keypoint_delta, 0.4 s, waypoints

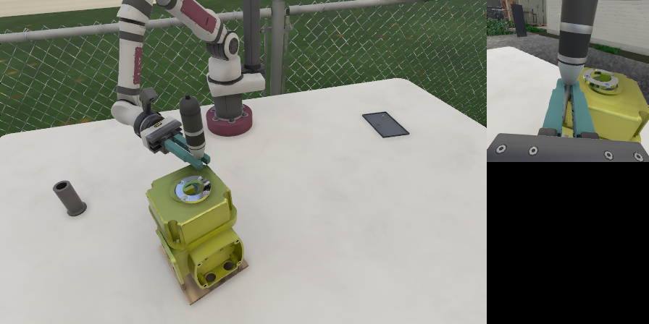R -99 354 417, 77 15 -62, -63 2 -78, 10. Camera 561, -2 65 76, 100 4 0

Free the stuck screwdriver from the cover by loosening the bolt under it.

R494501492506499510521497523
